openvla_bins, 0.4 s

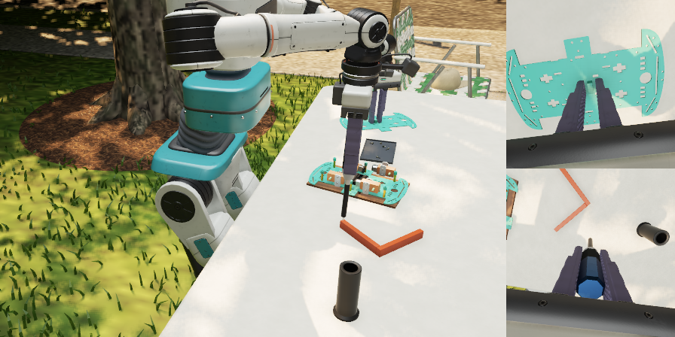R 191 -9 941, 0 88 47, -27 45 -85, 28. L 424 -171 1682, 1 88 47, -98 10 -17, 17. Base. Camera 658, -1 -88 -47

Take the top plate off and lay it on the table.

128 128 128 128 128 128 35 128 125 127 128 128 128 35 128 128 128
